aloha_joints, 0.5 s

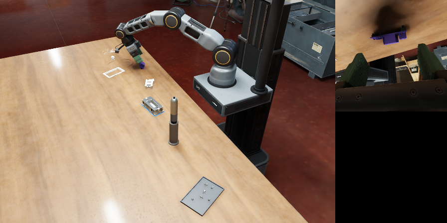R joints 48 57 60 -11 88 156, 382 -411 67, -43 17 -89, -35 -94 -1, 85. Torso joints 405. Base. Camera 944 1159 934, -34 -71 -61, -90 43 0
[0.835, 0.986, 1.045, -0.198, 1.537, 2.718, 0.91, 0.405, 0.000, 0.000, 0.000]

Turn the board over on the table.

[0.816, 1.098, 0.910, -0.248, 1.678, 2.732, 0.91, 0.405, 0.000, 0.000, 0.000]
